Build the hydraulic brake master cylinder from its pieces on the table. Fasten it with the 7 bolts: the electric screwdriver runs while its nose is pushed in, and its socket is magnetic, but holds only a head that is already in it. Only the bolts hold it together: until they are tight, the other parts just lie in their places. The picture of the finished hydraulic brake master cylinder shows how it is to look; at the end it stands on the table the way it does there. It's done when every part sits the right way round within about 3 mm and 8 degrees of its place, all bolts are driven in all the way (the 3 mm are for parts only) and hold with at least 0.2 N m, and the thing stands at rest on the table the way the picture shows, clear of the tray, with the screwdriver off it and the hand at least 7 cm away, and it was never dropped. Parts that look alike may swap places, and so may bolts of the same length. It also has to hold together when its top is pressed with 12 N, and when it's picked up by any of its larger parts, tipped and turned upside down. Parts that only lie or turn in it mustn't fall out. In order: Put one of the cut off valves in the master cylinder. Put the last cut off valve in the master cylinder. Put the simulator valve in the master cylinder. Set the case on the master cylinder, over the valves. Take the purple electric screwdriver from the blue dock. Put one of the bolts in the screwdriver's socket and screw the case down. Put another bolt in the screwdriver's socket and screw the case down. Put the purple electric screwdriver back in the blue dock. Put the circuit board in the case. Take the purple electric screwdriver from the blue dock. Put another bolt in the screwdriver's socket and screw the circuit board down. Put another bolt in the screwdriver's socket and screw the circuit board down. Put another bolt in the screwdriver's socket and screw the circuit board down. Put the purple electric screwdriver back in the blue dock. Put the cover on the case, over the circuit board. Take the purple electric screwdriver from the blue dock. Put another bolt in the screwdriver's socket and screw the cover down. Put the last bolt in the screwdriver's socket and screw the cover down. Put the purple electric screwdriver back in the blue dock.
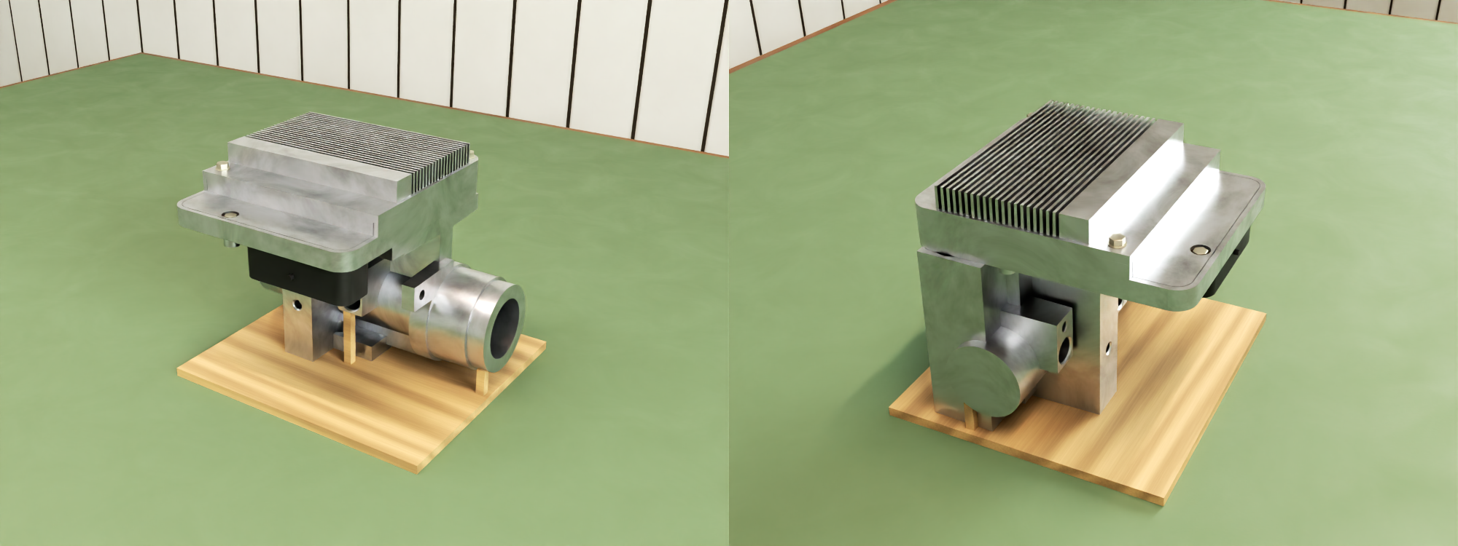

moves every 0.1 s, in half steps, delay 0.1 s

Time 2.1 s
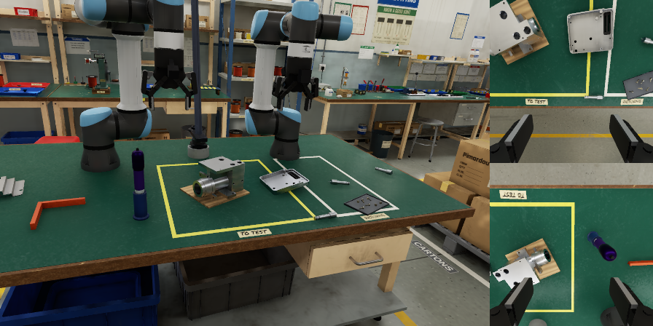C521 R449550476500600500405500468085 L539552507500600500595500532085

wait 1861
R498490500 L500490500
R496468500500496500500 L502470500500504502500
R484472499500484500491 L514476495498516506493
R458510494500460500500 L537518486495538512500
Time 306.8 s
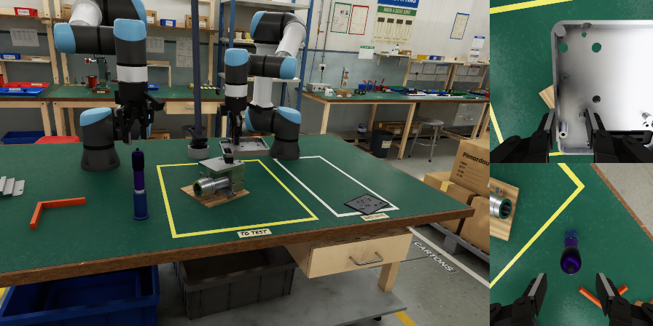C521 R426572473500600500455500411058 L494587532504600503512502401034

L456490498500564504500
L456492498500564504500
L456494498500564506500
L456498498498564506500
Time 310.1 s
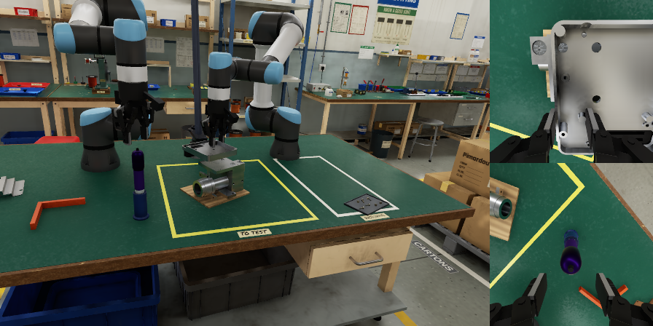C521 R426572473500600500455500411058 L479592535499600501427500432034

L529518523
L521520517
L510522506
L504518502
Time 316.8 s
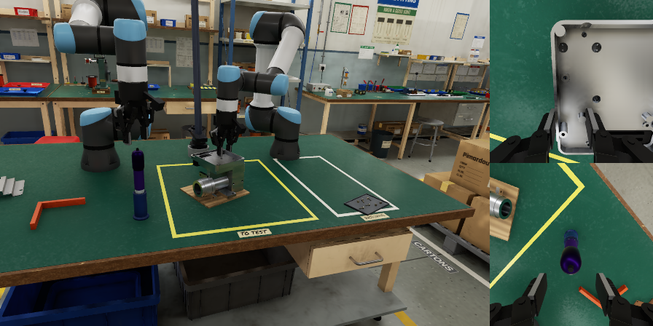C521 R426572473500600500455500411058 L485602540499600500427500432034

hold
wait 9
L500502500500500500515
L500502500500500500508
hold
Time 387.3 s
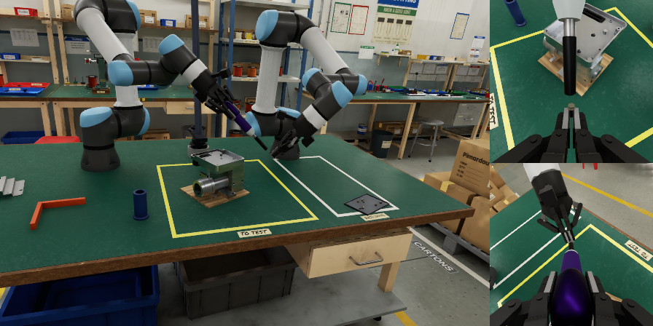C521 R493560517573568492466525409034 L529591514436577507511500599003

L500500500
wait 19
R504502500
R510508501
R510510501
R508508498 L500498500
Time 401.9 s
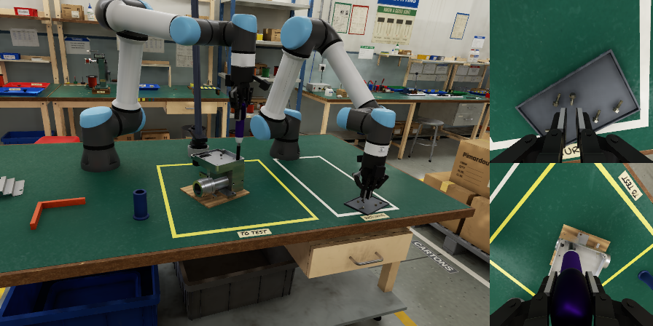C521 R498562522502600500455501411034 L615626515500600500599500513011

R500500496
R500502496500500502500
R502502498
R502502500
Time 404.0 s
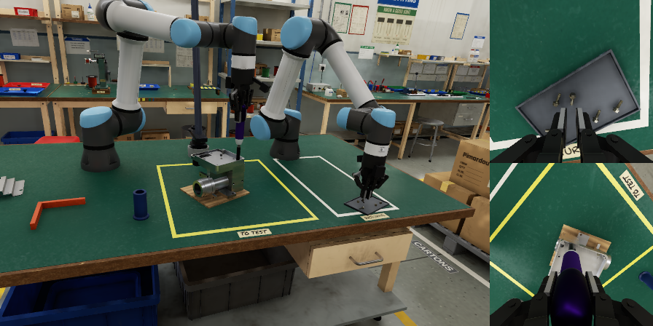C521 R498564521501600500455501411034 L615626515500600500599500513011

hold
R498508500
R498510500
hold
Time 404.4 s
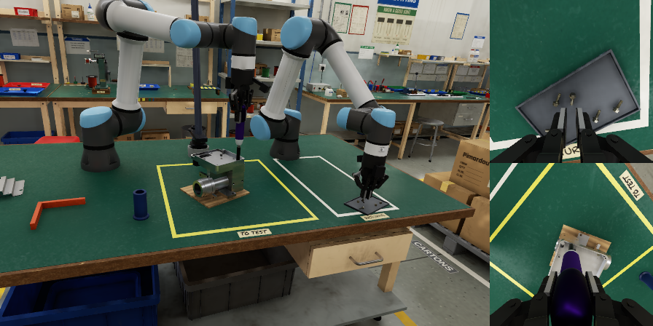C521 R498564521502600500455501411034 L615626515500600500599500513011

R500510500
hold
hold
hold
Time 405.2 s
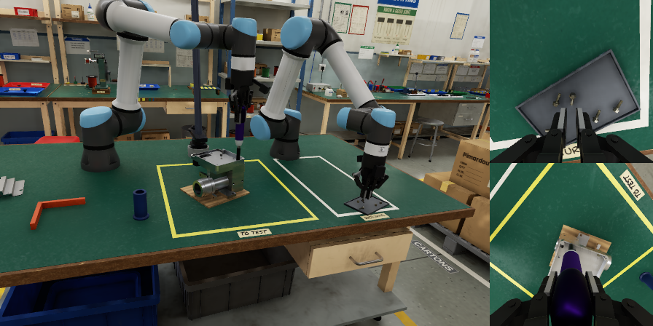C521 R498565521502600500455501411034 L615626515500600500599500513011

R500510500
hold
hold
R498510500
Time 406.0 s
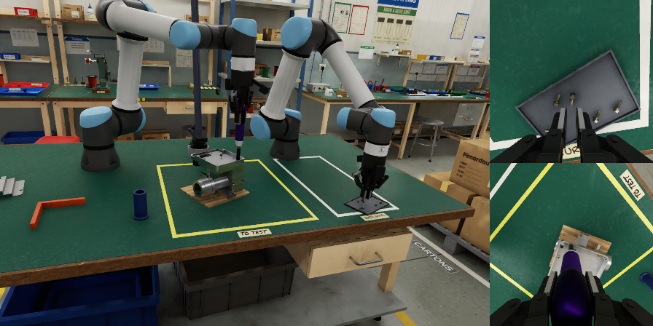C521 R498565521501600500455501411034 L615626515500600500599500513011

hold
R498510500
hold
hold
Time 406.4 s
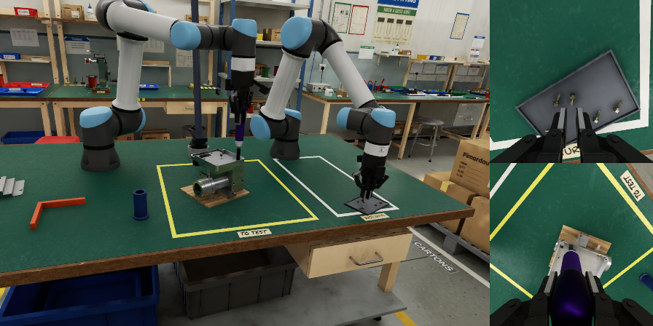C521 R498565521502600500456501410034 L615626515500600500599500513011

hold
hold
hold
hold
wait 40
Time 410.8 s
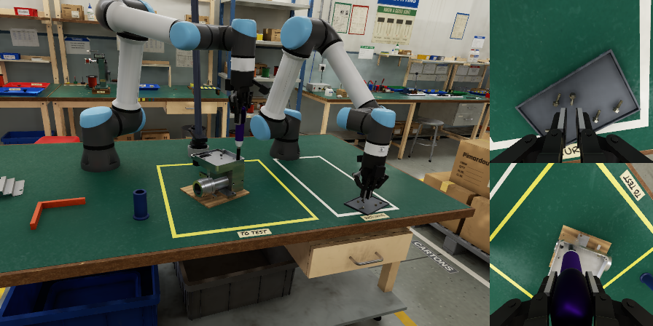C521 R498565521502600500455501411034 L615626515500600500599500513011

hold
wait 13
R498490500
R498466498
R481452487
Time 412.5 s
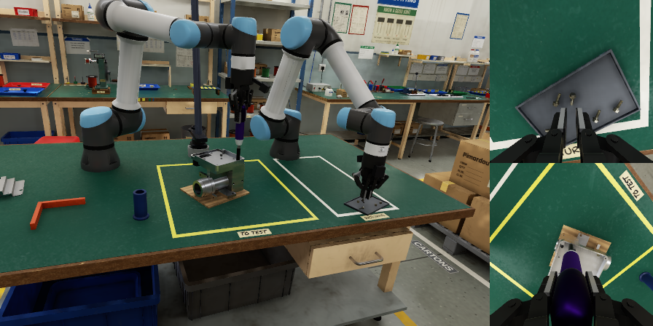C521 R498563521502600500455501411034 L615626515500600500599500513011

R459444474
R440460461
R428484454
R421496448
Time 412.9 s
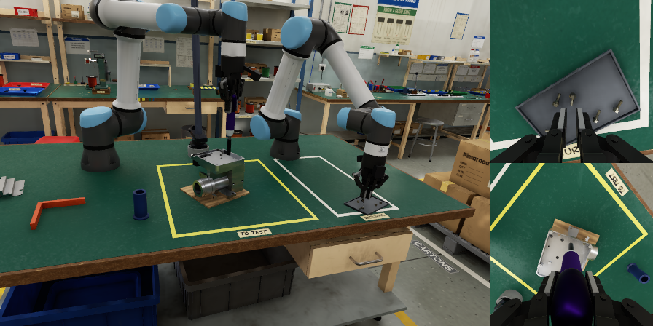C521 R488555514501600500455501411034 L615626515500600500599500513011

R419496446
R417496444
R417496444
R419496446
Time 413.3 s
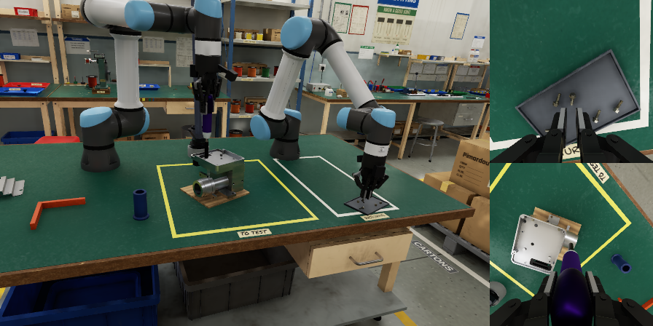C521 R470554502502600500455501411034 L615626515500600500599500513011

R419496446
R421498446
R425500446498500502500
R421502446
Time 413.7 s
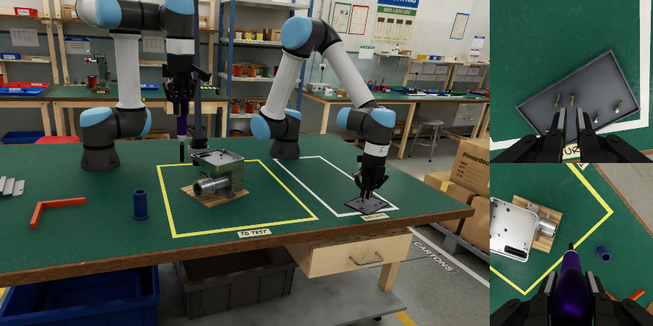C521 R452554490501600500455501411034 L615626515500600500599500513011

R421504448
R419508448
R421514446
R436536455
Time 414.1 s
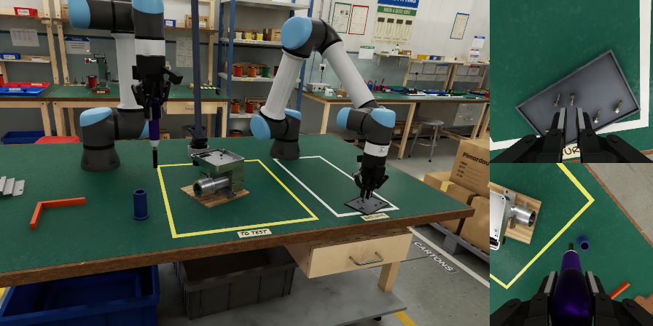C521 R434556478501600500455500411034 L615626515500600500599500513011

R456556466
R475562481500500504500
R492552494
R502530500
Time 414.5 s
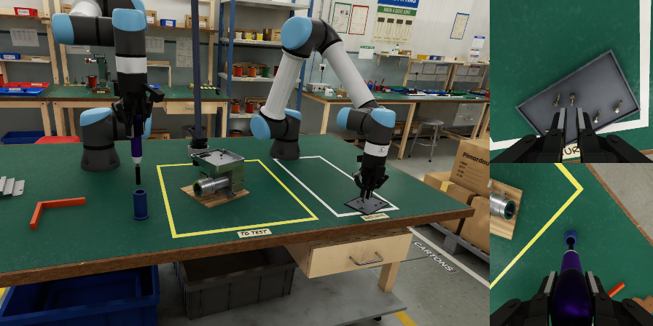C521 R426568472500600500455500411034 L615626515500600500599500513011

R502510502498500500500
hold
hold
hold
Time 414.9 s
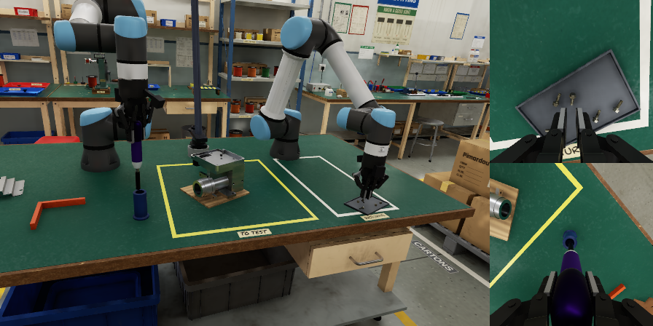C521 R426570472500600499455499411034 L615626515500600500599500513011

R502498500
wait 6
R500502500
R500518502
R502536504498500498500
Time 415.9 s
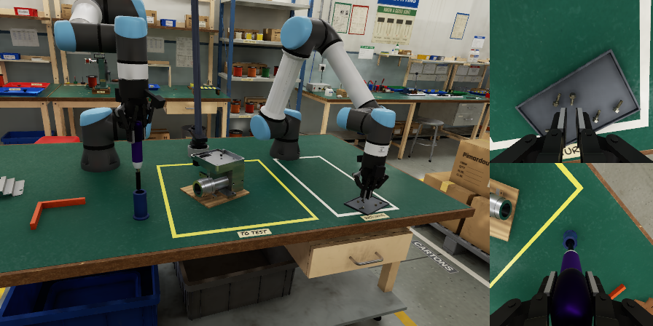C521 R426571472500600499455499411034 L615626515500600500599500513011

R502548502
R502552500
R502552498
R502552500
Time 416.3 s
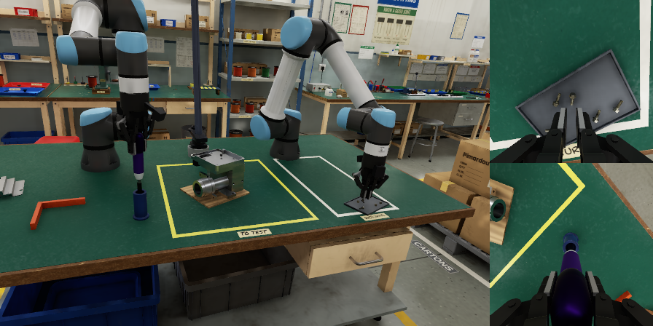C521 R426581473501600499455499411034 L615626515500600500599500513011

R500542502
R500532502
R500522500
R500516500
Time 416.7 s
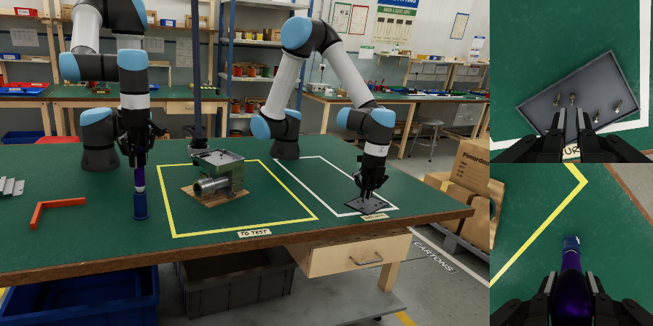C521 R427591473501600498455499411034 L615626515500600500599500513011

hold
hold
hold
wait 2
R502502500500500498522
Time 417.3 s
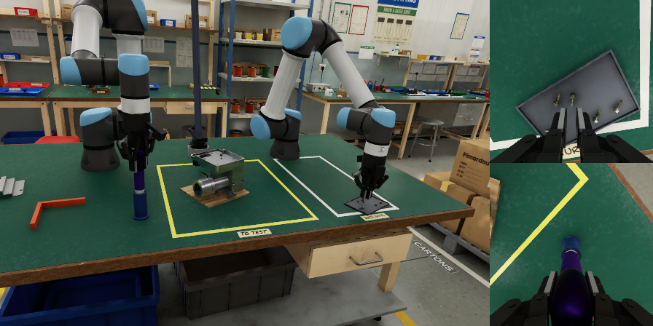C521 R426593473500600498455498411034 L615626515500600500599500513011

hold
hold
hold
hold
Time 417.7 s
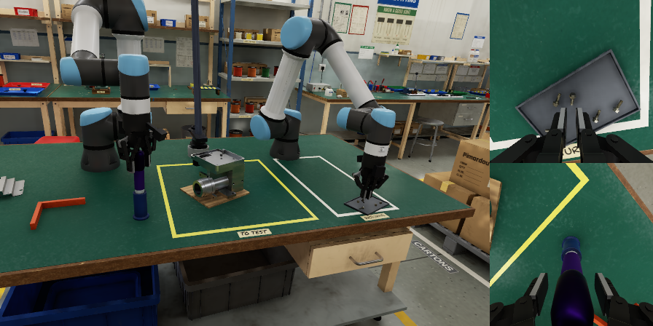C521 R427593473501600498455499411056 L615626515500600500599500513011

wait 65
R500498500
R498482502
R498456502
R498430500
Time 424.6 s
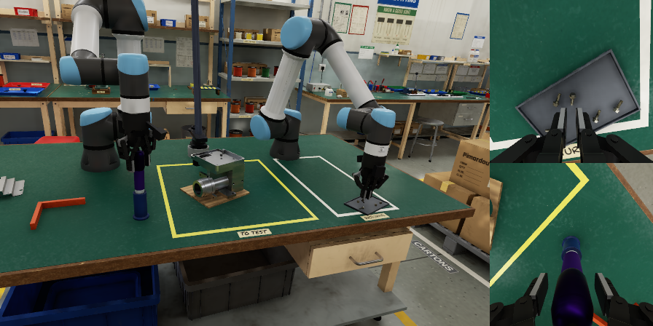C521 R426591473501600498455499411056 L615626515500600500599500513011

R498414498502500500503
R474428493502492500500
R441460485502484500500
R419492478502478500500
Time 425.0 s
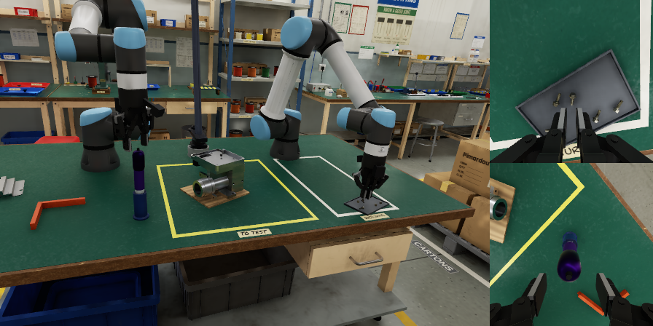C521 R424575472501600498457499410059 L615626515500600500599500513011

R409510475502474500505
R409520477502474500500
R407524477500474500500
R407522477500474500500
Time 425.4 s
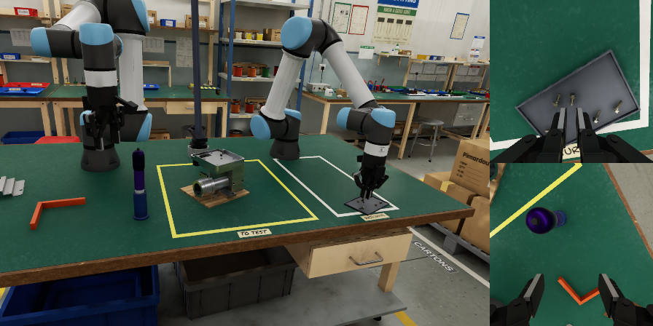C521 R405576467502600500475500403064 L615626515500600500599500513011

R405522477500472500505
R403520477500472502500
R403520477500474502503
R405520477500474500500
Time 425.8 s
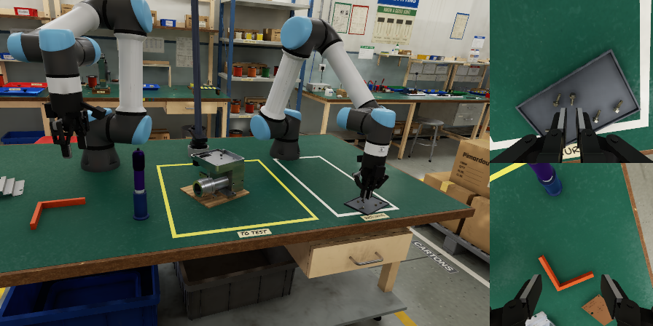C521 R384581462503600500496501400069 L615626515500600500599500513011

R405524477500472500500
R409526479500472500500
R409528479500474500505
R407534479500472500500
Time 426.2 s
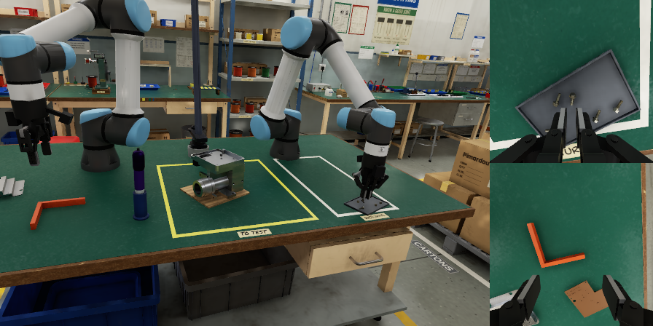C521 R364586458504600501516501401072 L615626515500600500599500513011

R413538478500472500503
R419546478500470502500
R427556480500470500500
R439572483500472500500
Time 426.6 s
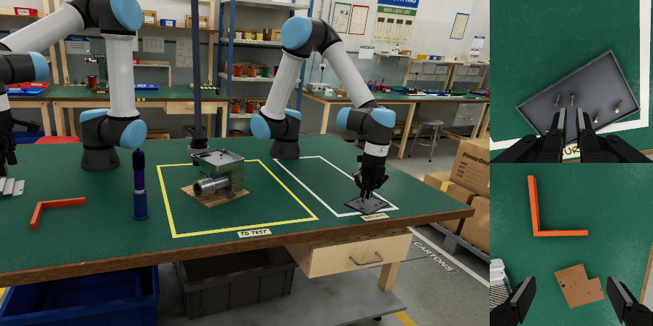C521 R344594453505600503538501407080 L615626515500600500599500513011

R453586488498474500505
R462590490498474500500
R469588488498476500500
R478574493500484500500
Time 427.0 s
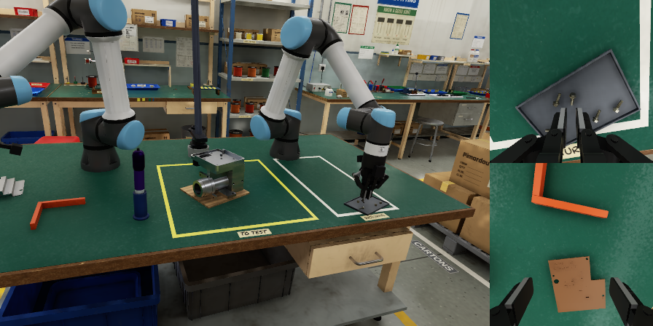C521 R333612450505600504556500417085 L615626515500600500599500513011

R490556497500492500500
R498532500
R500512500498500502500
hold
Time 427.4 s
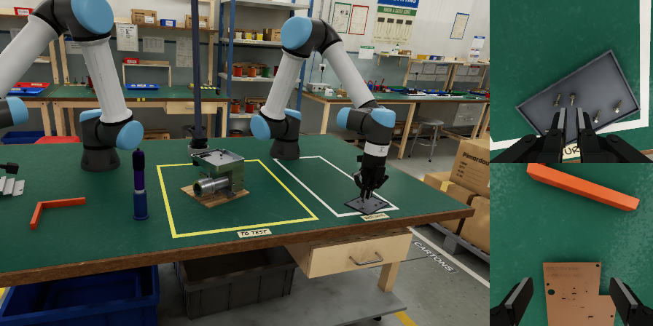C521 R330624449506600505563500422085 L615626515500600500599500513011

hold
hold
hold
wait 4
R500504500
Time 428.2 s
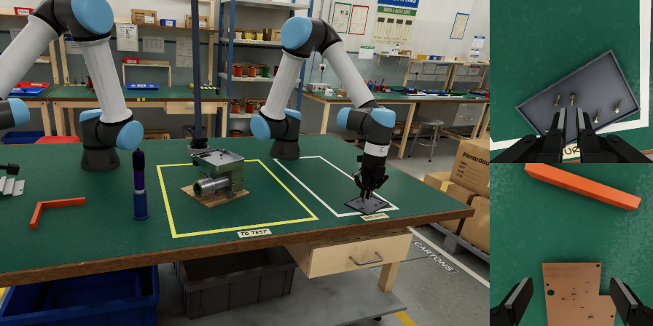C521 R330624449505600504563500422085 L615626515500600500599500513011

R502516500
R502530500
R502534500
R502530502
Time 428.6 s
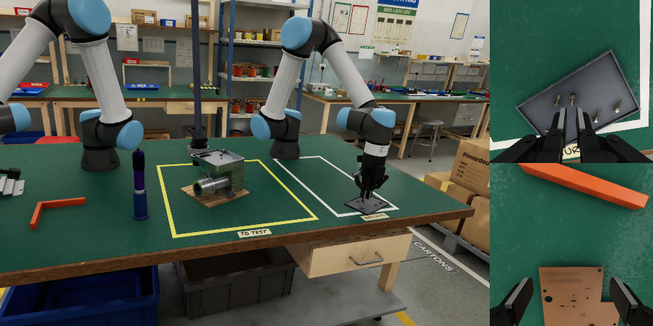C521 R330629449505600504563500422085 L615626515500600500599500513011

R502516502
hold
hold
hold
hold
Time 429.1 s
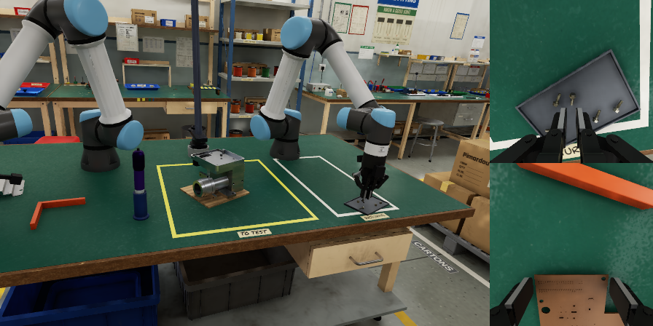C521 R330632449505600504563500422085 L615626515500600500599500513011

hold
R500502500
R500506500
R500508502
R500508502
hold
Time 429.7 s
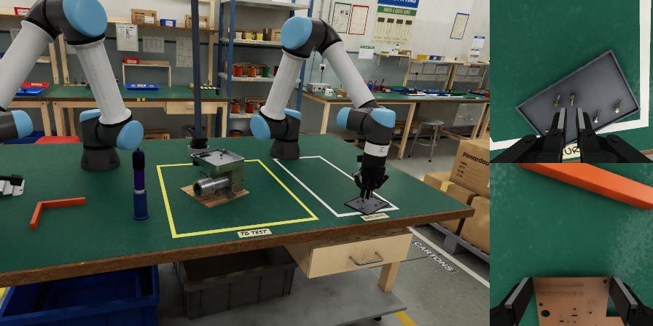C521 R330633449505600504563500422085 L615626515500600500599500513011

hold
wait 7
R500500500500500498493
hold
hold
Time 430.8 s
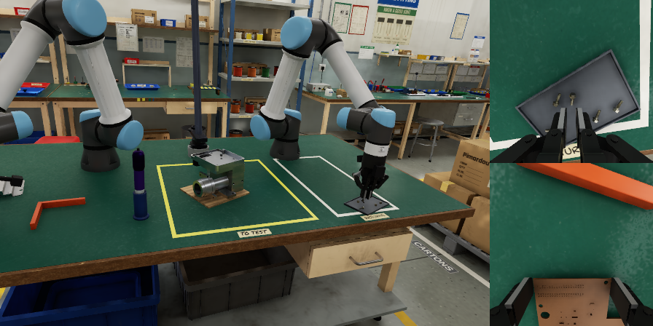C521 R330633449505600504563500422085 L615626515500600500599500513011

hold
R500500500
R500500500500500500496
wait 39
R500488500
R500464500
R504438496498498502500
